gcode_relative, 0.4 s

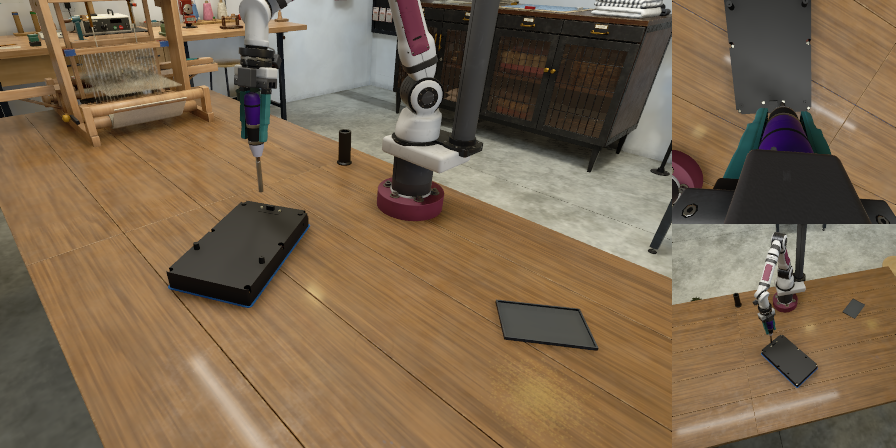R 347 -166 225, 18 9 -98, 40 -92 -1, 35. Camera 803 615 538, -57 -64 -52, -75 66 1

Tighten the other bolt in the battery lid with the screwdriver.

G91 G1 X0.1 Y-1.5 Z-8.1 A0.0 B0.0 C0.0 S0.0
